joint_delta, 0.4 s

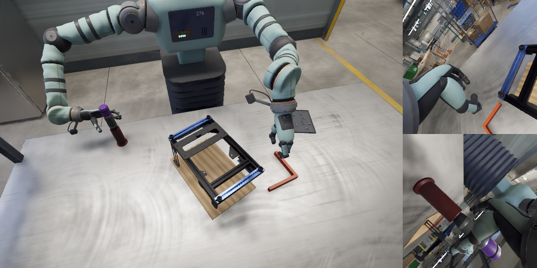R joints 12 87 -49 79 -33 100 -73, 349 -410 128, 70 70 -15, -71 69 -10, 81, tips 13 -11 103, 18 88 105, 4 90 105. L joints 77 27 -36 59 65 -92 61, 698 131 252, 0 0 -100, -100 0 0, 17, tips 14 -19 91, 14 -60 92, 6 -36 62. Torso joints 255. Base. Camera 993 -133 744, -63 10 -77, 20 98 -4

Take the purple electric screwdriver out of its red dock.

R542464501509501439566500i500501500m500500500 L500500500501500499500501t500499500i500500500m500500500 B500500500
